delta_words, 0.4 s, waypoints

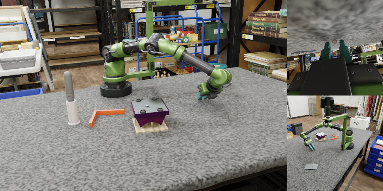R 260 444 1198, -20 64 74, -97 0 -26, 24. Camera 467, -1 34 94, 100 4 0

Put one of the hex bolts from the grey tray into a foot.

R right 1 down 2 near 2 tipaway 11 tipleft 3
